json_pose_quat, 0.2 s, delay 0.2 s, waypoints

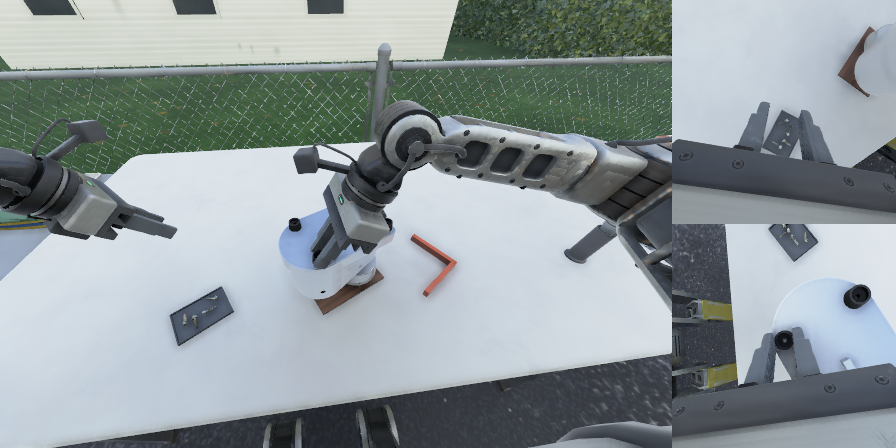R 340 -11 209, -5 49 -87, 99 11 0, 21. L 421 257 223, 37 -33 -87, -67 -74 -1, 34. Base. Head -7 45. Camera 121 -10 495, 70 -8 -71, -12 -99 0
{"right": {"position": [0.340, -0.011, 0.209], "rotation": [0.191, -0.644, -0.721, -0.171], "gripper": 0.021}, "left": {"position": [0.421, 0.257, 0.223], "rotation": [0.090, 0.901, -0.347, 0.242], "gripper": 0.034}, "base": [0.000, 0.000, 0.000], "head": [-0.118, 0.786]}

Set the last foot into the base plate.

{"right": {"position": [0.341, -0.011, 0.207], "rotation": [0.194, -0.647, -0.717, -0.173], "gripper": 0.000}, "left": {"position": [0.421, 0.256, 0.224], "rotation": [0.091, 0.901, -0.347, 0.243]}, "head": [-0.116, 0.788]}
